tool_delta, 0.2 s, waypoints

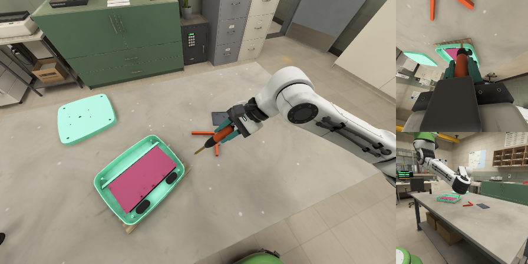R 82 386 249, -56 83 -4, 52 32 -79, 30. Base. Head -20 56. Camera 1362, 0 83 56, 100 0 0

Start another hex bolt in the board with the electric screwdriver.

R462479518489511480470 B500500500
